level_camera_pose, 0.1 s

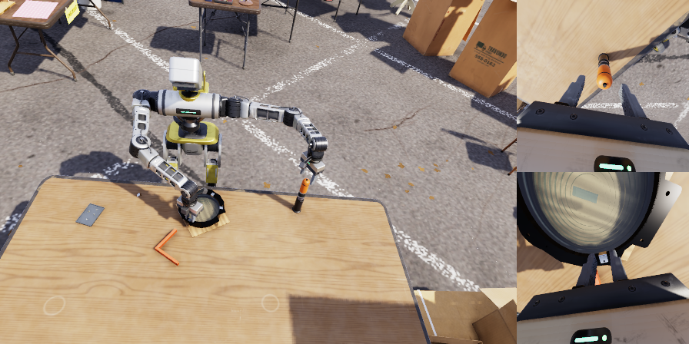R -159 1331 909, 0 100 -1, 87 0 -50, 24. L 368 1124 1039, 0 100 0, -54 0 84, 62. Base. Camera 1396, 9 73 68, 99 -12 0
R460833477500600499587500450024 L592781510500600500446500584062 B500500500

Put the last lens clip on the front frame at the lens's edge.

R459829478500600500587500450024
